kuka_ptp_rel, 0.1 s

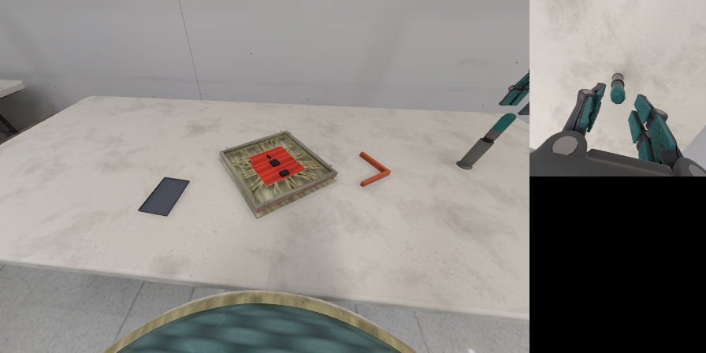R joints 146 30 -12 62 -17 -77 58, 778 -690 1002, 0 0 -100, 99 14 0, 50. Torso joints 406. Base. Head 6 44. Camera 132 8 1258, 71 8 -70, 11 -99 0

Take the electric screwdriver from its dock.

PTP_REL {A1 -0.19, A2 0.10, A3 -0.07, A4 0.50, A5 0.02, A6 0.69, A7 0.03}
GRIP(44.1)
